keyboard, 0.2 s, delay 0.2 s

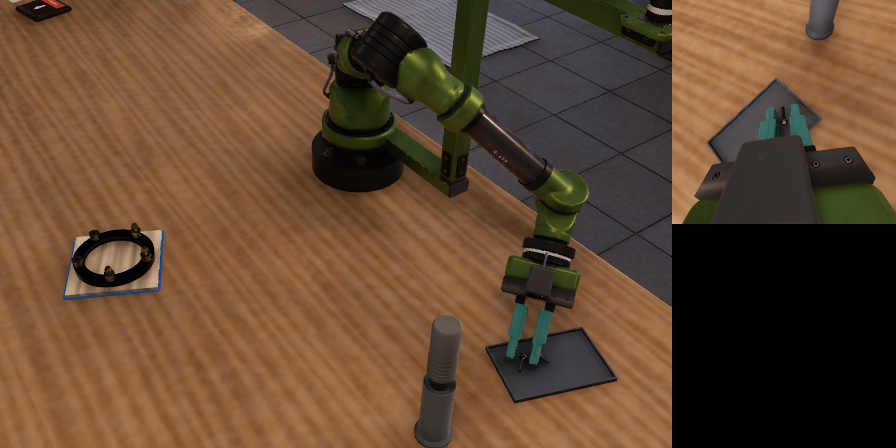R 252 781 685, -26 70 -66, -93 0 36, 19. Camera 802, 0 63 78, 100 0 0

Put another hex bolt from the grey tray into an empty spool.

> x17
